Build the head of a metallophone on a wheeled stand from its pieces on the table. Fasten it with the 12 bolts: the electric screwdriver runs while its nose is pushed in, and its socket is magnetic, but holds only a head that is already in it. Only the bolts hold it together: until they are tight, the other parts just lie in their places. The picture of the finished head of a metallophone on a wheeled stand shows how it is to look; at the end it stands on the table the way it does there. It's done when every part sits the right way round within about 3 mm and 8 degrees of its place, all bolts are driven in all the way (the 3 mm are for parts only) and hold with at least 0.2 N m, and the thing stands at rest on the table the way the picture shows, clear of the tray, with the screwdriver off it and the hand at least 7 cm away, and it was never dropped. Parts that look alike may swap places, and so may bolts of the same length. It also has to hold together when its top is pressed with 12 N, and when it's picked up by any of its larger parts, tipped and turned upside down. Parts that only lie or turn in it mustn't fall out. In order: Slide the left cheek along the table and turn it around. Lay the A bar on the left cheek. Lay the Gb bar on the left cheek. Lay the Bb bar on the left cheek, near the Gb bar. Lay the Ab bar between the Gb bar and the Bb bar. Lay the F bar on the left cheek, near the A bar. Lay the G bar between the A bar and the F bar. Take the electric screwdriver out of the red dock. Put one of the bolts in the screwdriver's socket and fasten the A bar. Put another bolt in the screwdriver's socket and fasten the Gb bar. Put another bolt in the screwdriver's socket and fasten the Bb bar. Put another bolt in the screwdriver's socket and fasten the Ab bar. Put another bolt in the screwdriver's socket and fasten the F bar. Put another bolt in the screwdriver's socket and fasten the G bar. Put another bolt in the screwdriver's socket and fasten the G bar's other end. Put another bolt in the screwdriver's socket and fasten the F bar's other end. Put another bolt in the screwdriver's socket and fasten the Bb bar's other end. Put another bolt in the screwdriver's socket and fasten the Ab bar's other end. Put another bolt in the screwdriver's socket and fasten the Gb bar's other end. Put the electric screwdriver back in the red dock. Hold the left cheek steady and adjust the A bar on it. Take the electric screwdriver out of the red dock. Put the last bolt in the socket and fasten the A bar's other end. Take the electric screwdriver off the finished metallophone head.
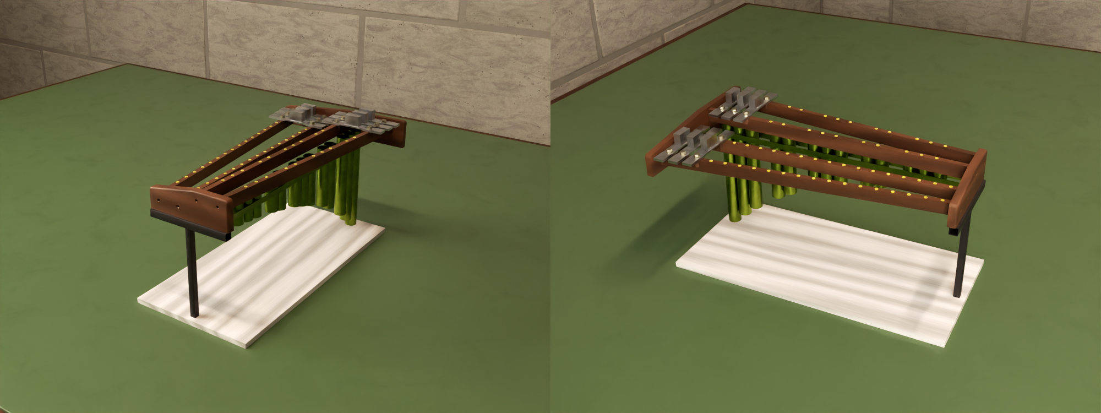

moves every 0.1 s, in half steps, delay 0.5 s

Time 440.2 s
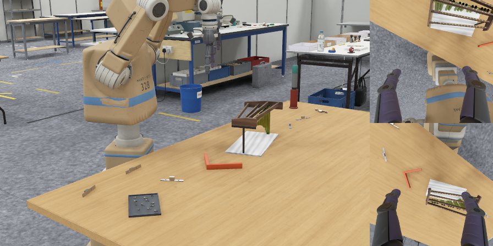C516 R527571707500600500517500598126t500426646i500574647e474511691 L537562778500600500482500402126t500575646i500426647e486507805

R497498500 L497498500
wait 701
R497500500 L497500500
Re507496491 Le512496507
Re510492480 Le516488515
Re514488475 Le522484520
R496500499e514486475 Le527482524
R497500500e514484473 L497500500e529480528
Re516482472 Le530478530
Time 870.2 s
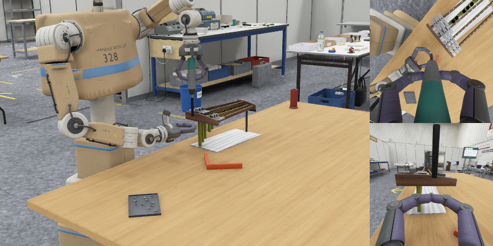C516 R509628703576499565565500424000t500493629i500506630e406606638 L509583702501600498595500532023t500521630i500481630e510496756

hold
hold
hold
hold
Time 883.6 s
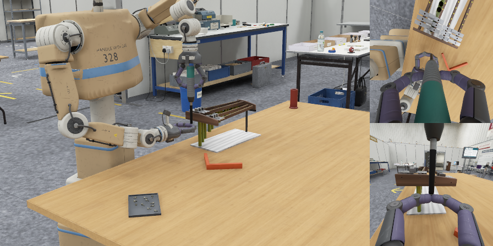C516 R509628703576499565565500424000t500493630i500506630e406606638 L508591702499600498592500460023t500521630i500481630e510498754

hold
hold
hold
hold
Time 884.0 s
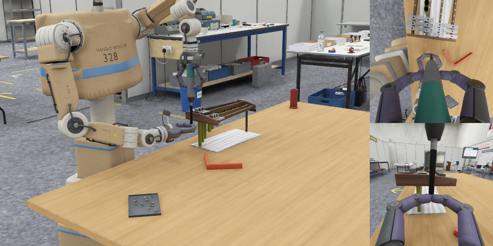C516 R509628703576499565565500424000t500493630i500506630e406606638 L508591702499600498581500442023t500521630i500481630e509497754

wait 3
L497498500
Rt500503498i500495497
Rt500501500i500499500
Rt500498500i500502500
Rt500496500i500504500
Rt500493501i500507500
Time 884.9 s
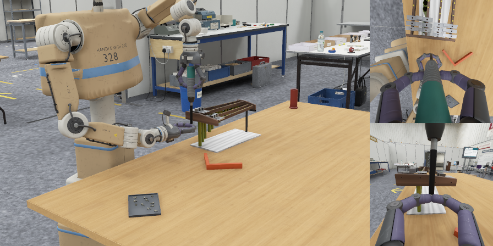C516 R509628703576499565565500424000t500493629i500506630e406606638 L508591701499600498581500442023t500521630i500481630e509497754

Rt500495500
Rt500497500
hold
hold
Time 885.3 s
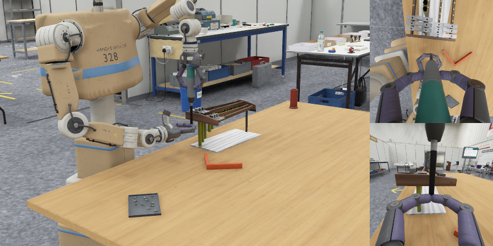C516 R509628703576499566566500424000t500492630i500507630e406606638 L508591701499600498581499442023t500521630i500481630e509497754

hold
L498494503
L498490503
L499486502
L497482500
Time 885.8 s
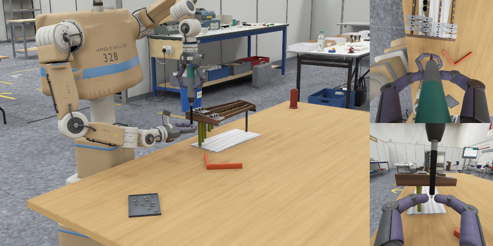C516 R509628703576499565565500424010t500487630i500513631e406606638 L508591701499600498581499442023t500521630i500481630e509497754

L497478500
L497474500
L499470502
L499468502502500501500
L499474502
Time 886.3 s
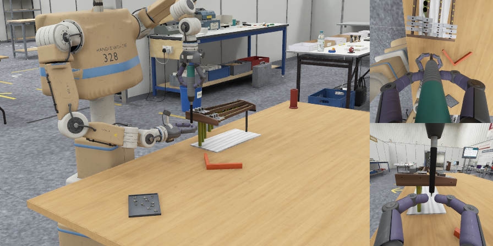C516 R509628703576499565565500424010t500487630i500513631e406606638 L508589702499600498581499442023t500521630i500481630e509496754

L496486502
hold
hold
hold
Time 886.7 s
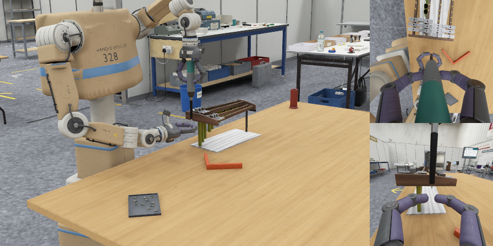C516 R509628703576499565565500424010t500487630i500513631e406606638 L508584702499600498581500442023t500521630i500481630e507493755

hold
hold
hold
hold
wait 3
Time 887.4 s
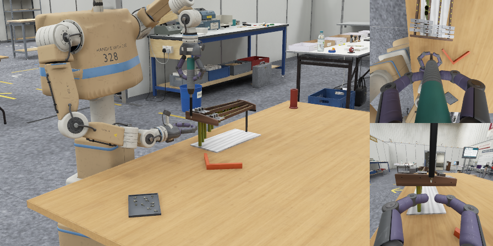C516 R509628703576499565565500424010t500487630i500513631e406606638 L508583702499600499581500442023t500521630i500481630e507492756

hold
hold
hold
hold
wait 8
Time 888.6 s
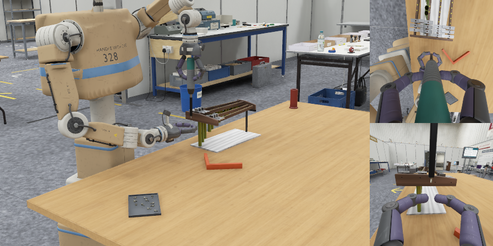C516 R509628703576499565565500424010t500487630i500513631e406606638 L508583702499600499581500442023t500521630i500481630e507492756

hold
hold
hold
hold
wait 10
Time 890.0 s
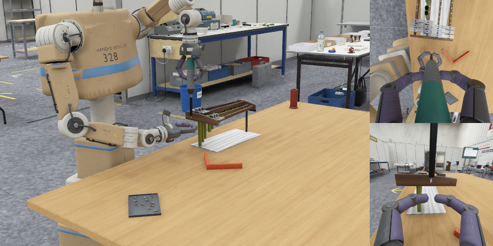C516 R509628703576499565565500424010t500487630i500513631e406606638 L508583702499600499581500442023t500521630i500481630e507492756

hold
hold
hold
hold
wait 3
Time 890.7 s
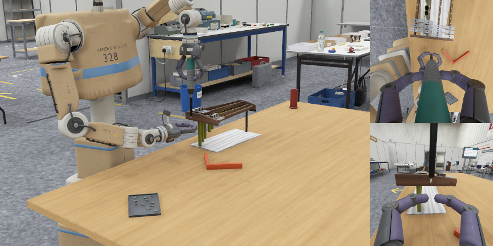C516 R509628703576499565565500424010t500487630i500513631e406606638 L508583702499600499581500442023t500521630i500481630e507492756

hold
hold
hold
hold
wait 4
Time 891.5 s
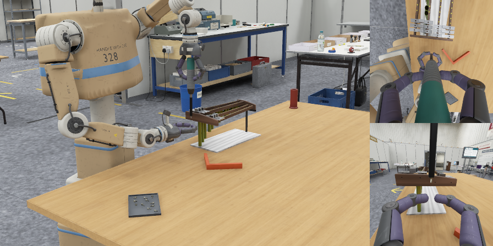C516 R509628703576499565565500424010t500487630i500513631e406606638 L508583702499600499581500442023t500521630i500481630e507492756

hold
hold
hold
hold
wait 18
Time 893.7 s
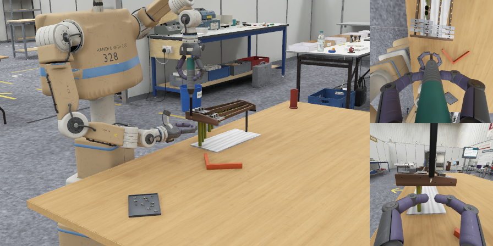C516 R509628703576499565565500424010t500487630i500513631e406606638 L508583702499600499581500442023t500521630i500481630e507492756

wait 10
L499494502
L500480500498486499500
L500462500498470499500
Re509498489 L499464502500474500500
Re512496481
R500494500e512494479 L502492501500494500500
R500470500491508505500 L522486507500476500500
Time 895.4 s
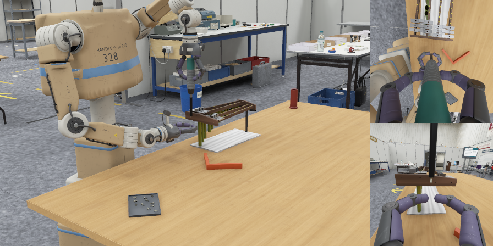C516 R509628703576499565565500424010t500487630i500513631e406606638 L508582702499600498583500445023t500521630i500481630e507492756

R502438504479514514500 L549478515501452498500
R511414509476522522500e494502505 L568480523501436498500
R526406512476530527500 L578490527498430499500
R551430522480534532500 L580496527498428499500
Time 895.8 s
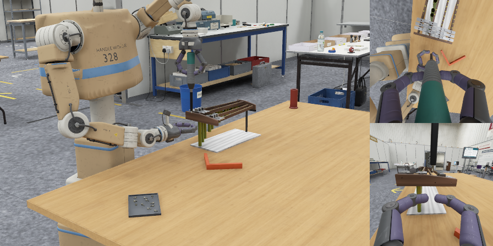C516 R509628703576499566566500424010t500487630i500513631e408605635 L508578702499600498589500455023t500521630i500481630e506491757

R572468528486532535500 L579498526498432499500
R562500528492526529500 L567504524500436497500e511516499
R535522517497518520500 L548516520501446498500
R512520507499510512500 L523524510501460498500
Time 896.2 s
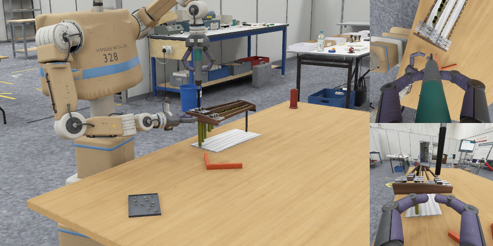C516 R511615704582517555556496417010t500487630i500513631e407606636 L520575705500600498599500490023t500521630i500481630e508492760

L503530502498476499500
L496530499
L494524501
L494512501501500498500
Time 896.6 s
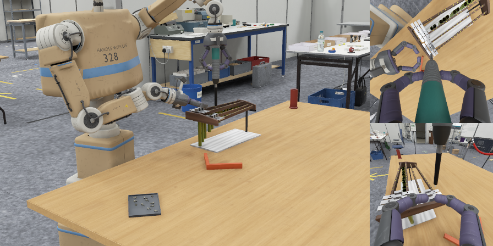C516 R524612708585540535538499408010t500487630i500513631e418604652 L537577711501600498591500542023t500521630i500481630e511496761

hold
hold
hold
hold
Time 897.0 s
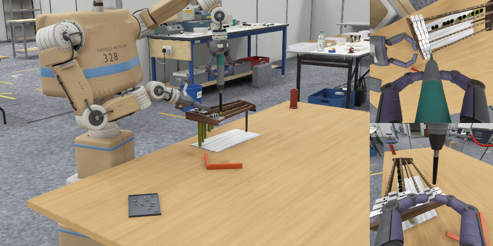C516 R525613708585542533537500407010t500487630i500513631e419604653 L538583712502600498586500551023t500521630i500481630e514500763

hold
hold
hold
hold
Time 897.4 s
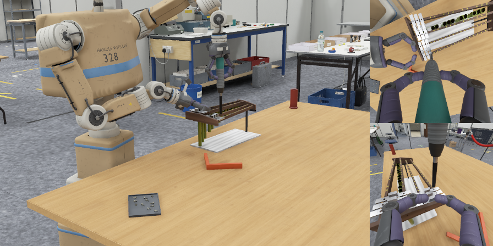C516 R525613708585542533537500407010t500487630i500513631e419604653 L538584712502600498586499551023t500521630i500481630e514501762

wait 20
L496496499
L495496496
L494498495
hold
hold
L497500500
L497502500
hold
hold
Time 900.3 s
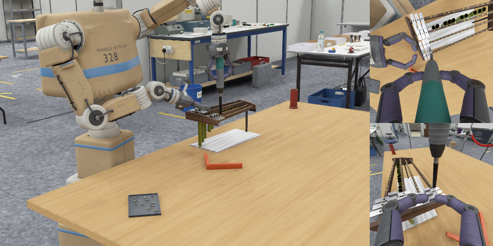C516 R525613708585542533537500407010t500487630i500513631e419604653 L537585711502600498586499551023t500521630i500481630e514501762

hold
hold
hold
hold
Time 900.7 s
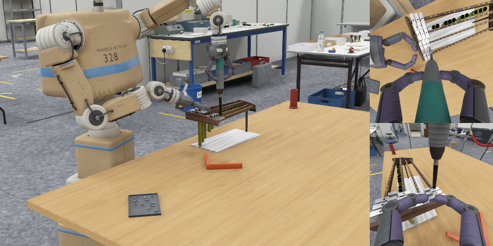C516 R525613708585542533537500407010t500487630i500513631e419604653 L538586711502600498586499551023t500521630i500481630e515501762

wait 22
L497498500
L497500500
L497502500
L496500499
hold
hold
hold
hold
hold
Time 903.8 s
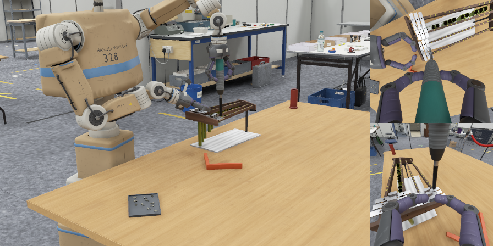C516 R525613708585542533537500407010t500487630i500513631e419604653 L538586711502600498586499551023t500521630i500481630e515502762

hold
hold
hold
hold
hold
hold
hold
hold
Lt500487492
hold
hold
Li500521489
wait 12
L496498502
hold
hold
hold
hold
hold
hold
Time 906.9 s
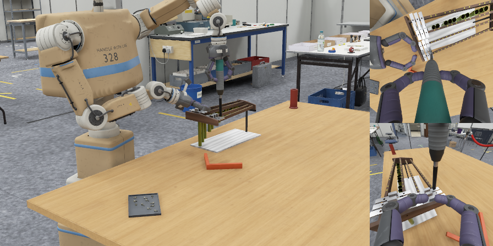C516 R525613708585542533537500407010t500487630i500513631e419604653 L537586711502600498586499551023t500521630i500481630e515502762

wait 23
L496496499
L496492499
hold
hold
L497496500
L497498500
L497500500
Li500521488
hold
hold
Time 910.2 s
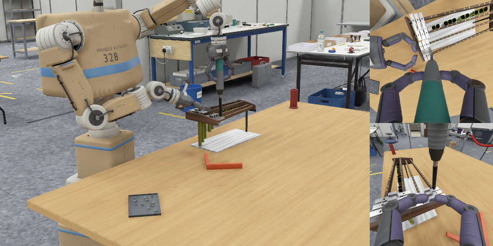C516 R525613708585542533537500407010t500487630i500513631e419604653 L537586711502600498586499551023t500521630i500481631e515502762

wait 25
L496496499
L496498499
hold
Lt500487493
hold
hold
hold
hold
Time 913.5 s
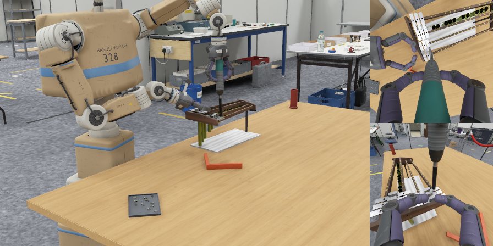C516 R525613708585542533537500407010t500487630i500513631e419604653 L537587711502600498586499551023t500521630i500481630e515502762

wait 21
L497502500
L497504500
L497504500
L497504500
R498498499 L497506500
hold
hold
hold
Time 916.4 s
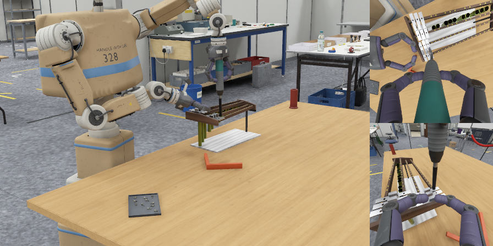C516 R525613708585542533537500407010t500487630i500513631e419604653 L537587711502600498586499551023t500521630i500481630e515502762

hold
hold
hold
hold
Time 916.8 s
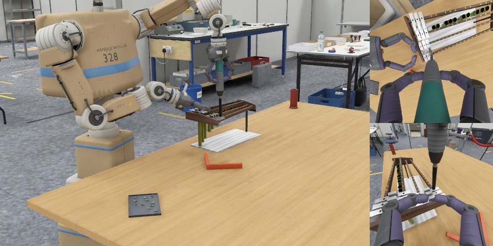C516 R525613708585542533537500407010t500487630i500513631e419604653 L537588711502600498586499551023t500521630i500481630e515503762

hold
hold
hold
hold
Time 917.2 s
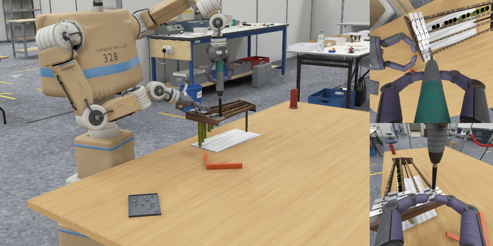C516 R525613708585542533537500407010t500487630i500513631e419604653 L537588711502600498586499551023t500521630i500481630e515503762

hold
hold
hold
hold
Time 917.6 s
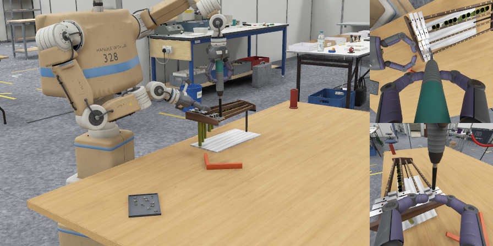C516 R525613708585542533537500407010t500487630i500513631e419604653 L537588711502600498586499551023t500521630i500481630e515503762

hold
hold
hold
hold
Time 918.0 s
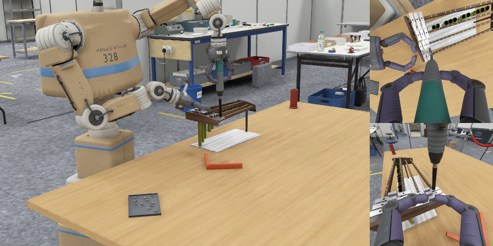C516 R525613708585542533537500407010t500487630i500513631e419604653 L537588711502600498586499551023t500521630i500481630e515503762

hold
hold
hold
hold
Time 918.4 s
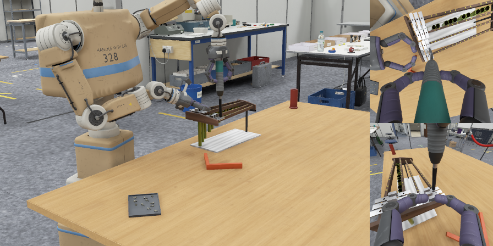C516 R525613708585542533537500407010t500487630i500513631e419604653 L537588711502600498586499551023t500521630i500481630e515503762

hold
hold
hold
hold
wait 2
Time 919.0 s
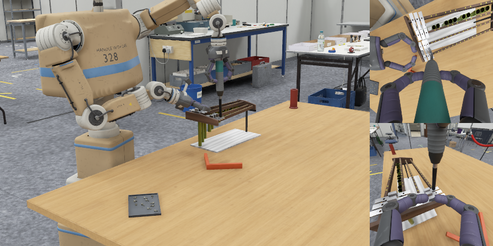C516 R525613708585542533537500407010t500487630i500513631e419604653 L537588711502600498586499551023t500521630i500481630e515503762

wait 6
L497504500
L497510500
L497512500
L497512500
L497514500
hold
L499516502
L499516502
hold
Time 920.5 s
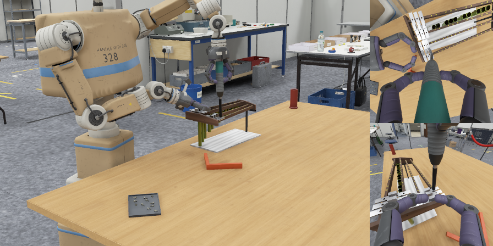C516 R525613708585542533537500407010t500487630i500513631e419604653 L537589711502600498586499551024t500521630i500481630e516503762

L499516502
L499518502
hold
hold
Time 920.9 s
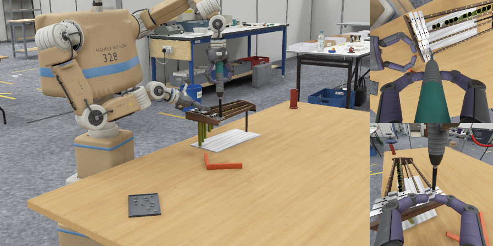C516 R524613708585542533537500407010t500487630i500513631e419604653 L537589711503600498586499551024t500522629i500481629e516504762

hold
hold
hold
hold
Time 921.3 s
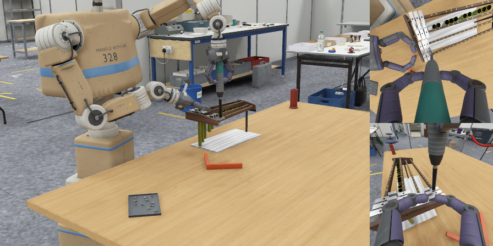C516 R525613708585542533537500407010t500487630i500513631e419604653 L537589711502600498586499552024t500522629i500481630e516504761

hold
hold
hold
hold
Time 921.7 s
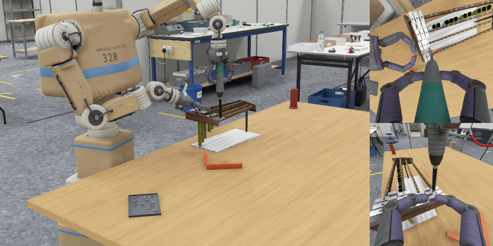C516 R525613708585542533537500407010t500487630i500513631e419604653 L537589711502600498586499551024t500522629i500481630e516504761

hold
L498518503
hold
hold
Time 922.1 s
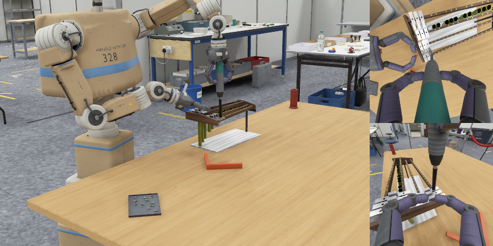C516 R525613708585542533537500407010t500487630i500513631e419604653 L537589711502600498586499551024t500522629i500481630e516504761

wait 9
L498516503
hold
L498518503
hold
hold
hold
hold
hold
hold
Le536586505
hold
L501518506i500520489
hold
hold
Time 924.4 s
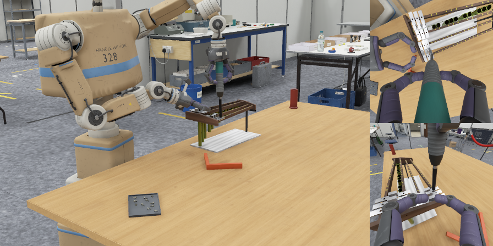C516 R525613708585542533537500407010t500487630i500513631e419604653 L537589711503600498586499551024t500522629i500481630e516504762

hold
hold
hold
hold
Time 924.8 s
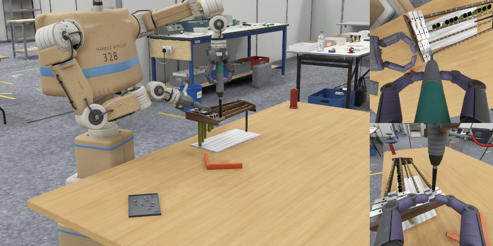C516 R525613708585541533537500407010t500487630i500513631e419603653 L537589711502600498586499551024t500522629i500481629e520513762

hold
hold
hold
hold
